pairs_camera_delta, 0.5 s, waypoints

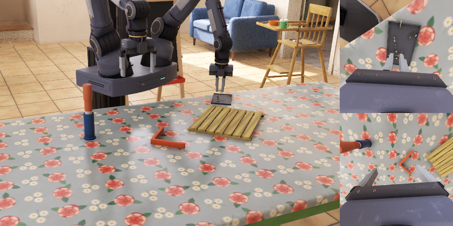R -118 -155 1586, -2 93 36, 87 -16 47, 110. L 242 -116 2079, -3 93 36, 99 8 -13, 16. Base. Camera 1446, 2 -93 -36

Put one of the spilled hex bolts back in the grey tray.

R: grip=+1 | L: position x=+25 y=+19 z=+22 rotation rx=+0.1 ry=-7.1 rz=-3.2 grip=-4 | base forward=+0 left=+0 turn_left=+0.0
